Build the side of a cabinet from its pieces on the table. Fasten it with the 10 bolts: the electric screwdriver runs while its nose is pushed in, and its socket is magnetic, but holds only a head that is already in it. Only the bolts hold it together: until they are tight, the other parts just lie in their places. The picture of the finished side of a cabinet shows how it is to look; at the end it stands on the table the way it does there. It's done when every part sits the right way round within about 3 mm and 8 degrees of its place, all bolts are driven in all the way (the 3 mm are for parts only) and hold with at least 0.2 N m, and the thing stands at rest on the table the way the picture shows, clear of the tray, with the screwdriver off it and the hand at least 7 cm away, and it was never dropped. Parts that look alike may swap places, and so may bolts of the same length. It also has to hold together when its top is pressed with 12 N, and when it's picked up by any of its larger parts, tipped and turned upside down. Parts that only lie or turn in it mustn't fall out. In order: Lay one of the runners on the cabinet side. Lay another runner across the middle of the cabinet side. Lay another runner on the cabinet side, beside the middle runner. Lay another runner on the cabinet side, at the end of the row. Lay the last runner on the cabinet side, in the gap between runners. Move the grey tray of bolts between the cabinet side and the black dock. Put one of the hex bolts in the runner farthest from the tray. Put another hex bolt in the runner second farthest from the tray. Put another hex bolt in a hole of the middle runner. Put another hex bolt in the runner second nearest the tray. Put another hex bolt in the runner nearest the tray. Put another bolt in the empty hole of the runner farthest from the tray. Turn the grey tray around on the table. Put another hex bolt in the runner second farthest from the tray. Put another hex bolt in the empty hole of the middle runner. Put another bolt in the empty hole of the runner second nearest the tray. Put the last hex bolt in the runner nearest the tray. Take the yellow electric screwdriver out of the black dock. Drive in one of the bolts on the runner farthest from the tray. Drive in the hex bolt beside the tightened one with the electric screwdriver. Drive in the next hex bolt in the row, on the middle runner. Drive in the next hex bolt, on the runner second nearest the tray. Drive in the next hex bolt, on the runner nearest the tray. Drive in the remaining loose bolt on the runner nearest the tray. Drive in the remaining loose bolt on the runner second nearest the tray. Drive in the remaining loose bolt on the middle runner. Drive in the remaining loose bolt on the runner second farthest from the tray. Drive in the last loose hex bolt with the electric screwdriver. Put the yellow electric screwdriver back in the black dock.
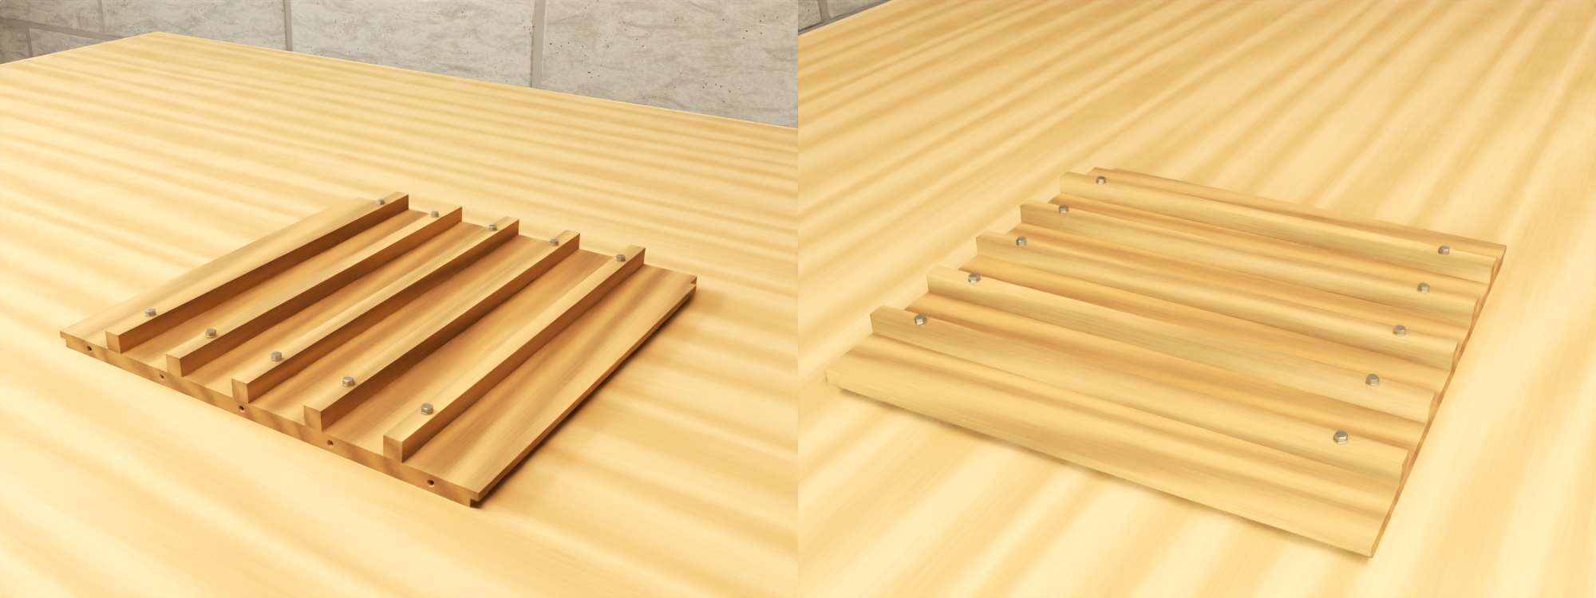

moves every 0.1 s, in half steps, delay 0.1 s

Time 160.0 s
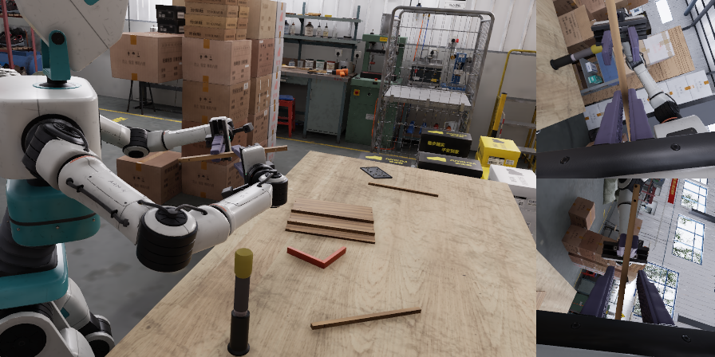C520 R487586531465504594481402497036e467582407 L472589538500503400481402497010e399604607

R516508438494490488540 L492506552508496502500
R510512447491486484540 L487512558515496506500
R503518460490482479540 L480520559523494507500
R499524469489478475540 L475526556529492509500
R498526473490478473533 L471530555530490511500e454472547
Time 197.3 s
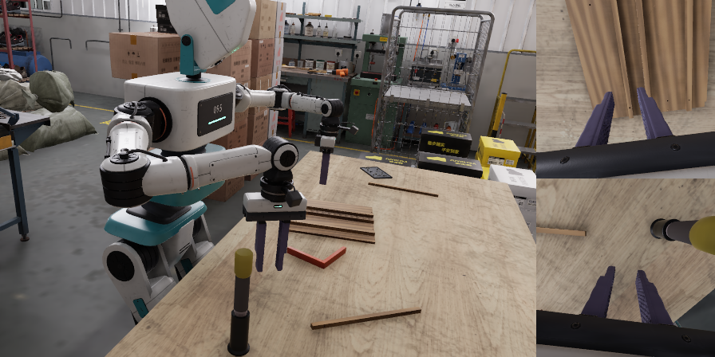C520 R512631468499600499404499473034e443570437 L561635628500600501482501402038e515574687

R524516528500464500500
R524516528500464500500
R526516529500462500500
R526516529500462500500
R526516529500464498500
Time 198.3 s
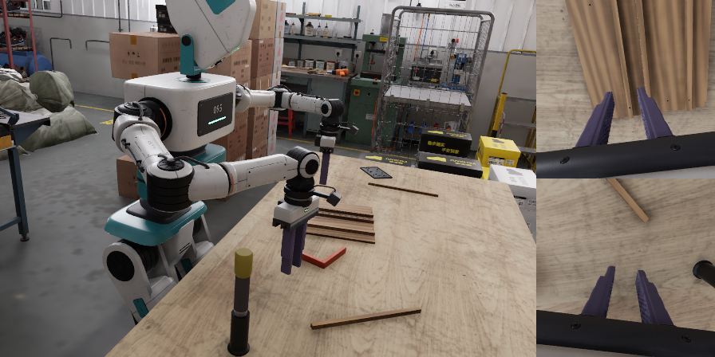C520 R526640484499600499446499416034e461574445 L561635628500600501482501402038e515574687

R522516530500464500500
R522516530500462500500
R522516528500462500500
R524516528500464500500
R524516528500464498500
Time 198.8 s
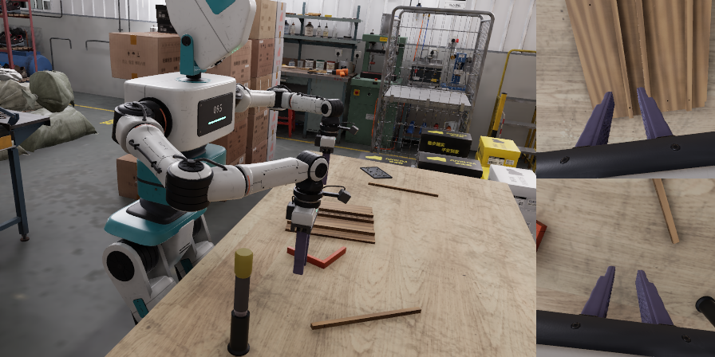C520 R532644492499600499479499402034e469576450 L561635628500600501482501402038e515574687

R524514530500464498500
R524514530500464500500
R524516530500464500500
R523516526500466500500
R521514523500468498500
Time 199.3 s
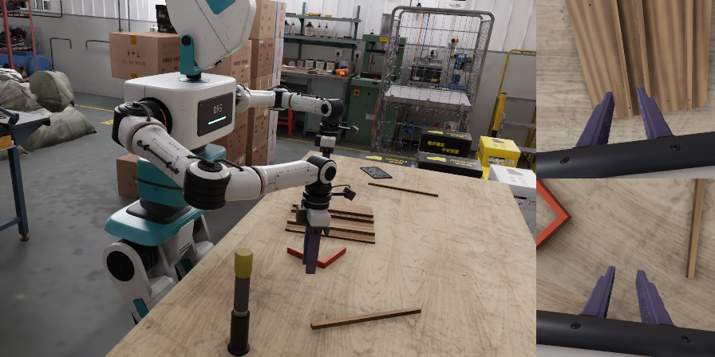C520 R538649500500600499514499401034e477578456 L561635628500600501482501402038e515574687

R516510518500476498500
R510508510500484500500
R505504505500492500500
hold
hold
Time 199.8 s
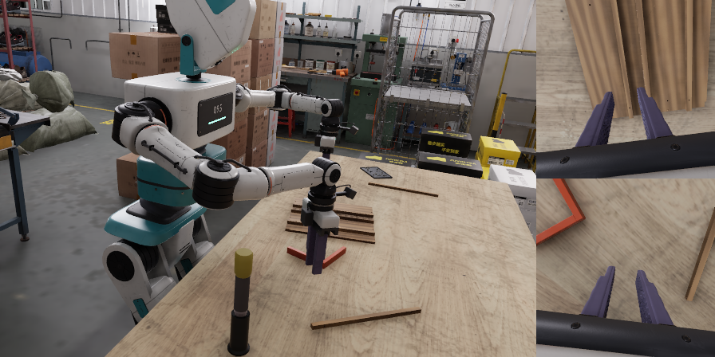C520 R542651504500600499530499405034e481579460 L561635628500600500482501402038e515574687

hold
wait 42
R503500497500500500505
R512502482
R524502467
R536504451
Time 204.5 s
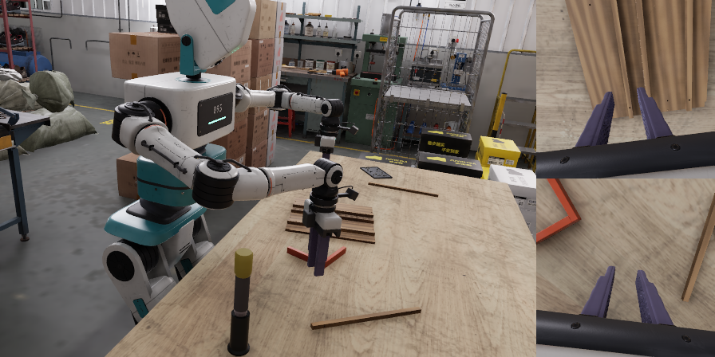C520 R543651502500600499530499405034e480579460 L561635628500600500482501402038e515574687

R543506436
R550508425500500500497
R551510421
R550512423
R546516433
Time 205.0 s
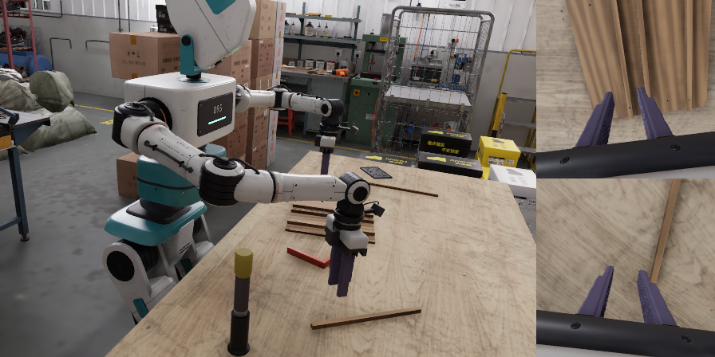C520 R556653482499600500530500405038e483578463 L561635628500600501482501402038e515574687

R537522447
R525526463
R513526480
R506520491
R503510497
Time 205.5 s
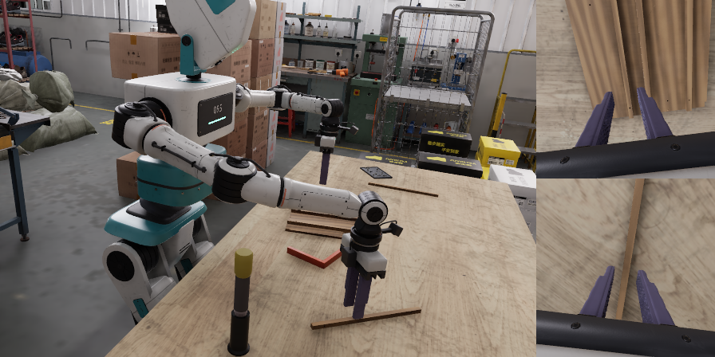C520 R563659472500600500530500405036e489580472 L561635628500600501482501402038e515574687

hold
hold
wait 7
R500502500
R500506500
R500510502
